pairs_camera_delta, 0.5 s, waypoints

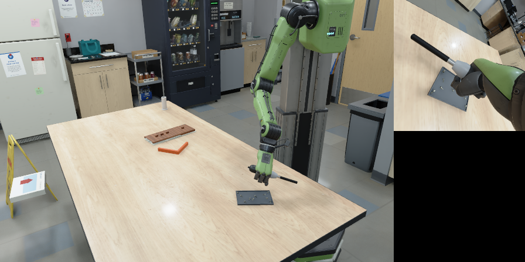R 269 219 1264, -17 81 56, -19 53 -82, 0, tips 35 63 103, 20 37 69, 5 36 68, -10 33 63. Base. Camera 778, -4 -92 -40

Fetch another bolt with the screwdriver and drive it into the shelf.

position x=+17 y=+1 z=+15 rotation rx=+5.7 ry=+19.9 rz=+2.3 thumb thumb_x=-1 thumb_y=+2 thumb_z=-1 index index_x=+1 index_y=+7 index_z=-12 middle middle_x=+1 middle_y=+10 middle_z=-11 ring ring_x=-1 ring_y=+11 ring_z=-9 | base forward=+0 left=+0 turn_left=+0.0
